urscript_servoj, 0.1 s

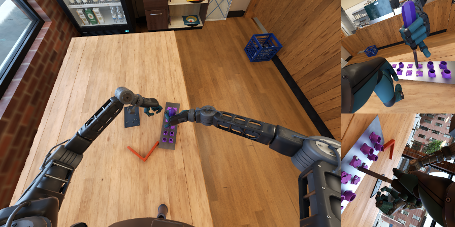R joints 71 38 -102 99 -8 23 -8, 483 70 139, 59 75 -29, -79 62 -1, 0, tips 66 95 79, 21 30 72, 5 27 64, -12 29 63. L joints 27 37 -35 97 73 -71 -23, 495 135 62, -21 -14 -97, -53 85 0, 3, tips 18 -34 106, 18 -60 108, 6 -44 74, -10 -40 66. Torso joints 326. Base. Head 7 66. Camera 219 7 707, 41 5 -91, 12 -99 0
servoj([1.2318, 0.6657, -1.7726, 1.7360, -0.1480, 0.4088, -0.1459]) # right
rq_move(255) # right
set_thumb([0.066, 0.095, 0.079]) # right
set_index([0.021, 0.030, 0.072]) # right
set_middle([0.005, 0.027, 0.064]) # right
set_ring([-0.012, 0.029, 0.063]) # right
servoj([0.4797, 0.6445, -0.6135, 1.6987, 1.2782, -1.2353, -0.4017]) # left
rq_move(247) # left
set_thumb([0.018, -0.034, 0.106]) # left
set_index([0.018, -0.060, 0.108]) # left
set_middle([0.006, -0.044, 0.074]) # left
set_ring([-0.010, -0.040, 0.066]) # left
set_torso([0.326])
set_base([0.000, 0.000, 0.0000])
set_head([0.1225, 1.1442])

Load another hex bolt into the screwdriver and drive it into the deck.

servoj([1.2358, 0.6649, -1.7752, 1.7364, -0.1476, 0.4079, -0.1412]) # right
set_thumb([0.064, 0.096, 0.079]) # right
set_index([0.021, 0.030, 0.067]) # right
set_middle([0.005, 0.030, 0.060]) # right
set_ring([-0.012, 0.032, 0.059]) # right
rq_move(246) # left
set_thumb([0.017, -0.033, 0.107]) # left
set_base([0.000, 0.000, 0.0001])
